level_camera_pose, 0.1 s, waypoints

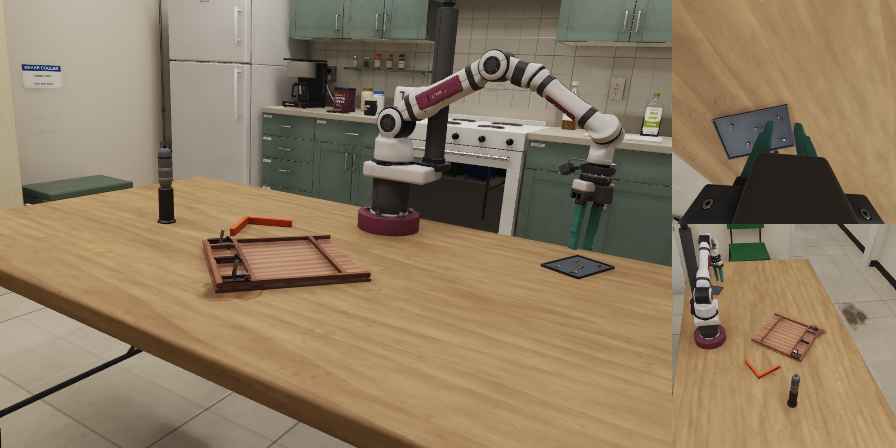R 551 332 1152, -7 100 -3, -94 -8 -32, 29. Camera 406, 1 26 96, 100 -5 0
R638583538493600497406492468029

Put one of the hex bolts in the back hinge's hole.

R645586539497600498408496461030
